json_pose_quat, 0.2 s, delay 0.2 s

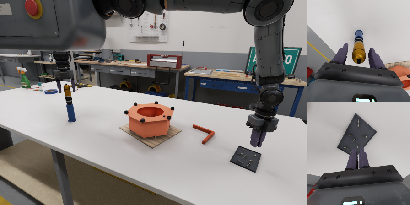R 218 -720 849, 0 1 -100, 32 -95 -1, 10. L 341 292 963, 0 0 -100, 62 -79 0, 62. Base. Camera -433 -428 1221, 92 21 -33, 23 -97 2
{"right": {"position": [0.218, -0.720, 0.849], "rotation": [0.006, -0.986, -0.165, -0.002], "gripper": 0.010}, "left": {"position": [0.341, 0.292, 0.963], "rotation": [0.000, -0.945, -0.328, 0.002], "gripper": 0.062}, "base": [0.000, 0.000, 0.000]}

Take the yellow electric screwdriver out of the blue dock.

{"right": {"position": [0.228, -0.719, 0.839], "rotation": [0.011, -0.992, 0.124, 0.001]}, "left": {"position": [0.341, 0.291, 0.934], "rotation": [-0.001, -0.945, -0.327, 0.001]}}
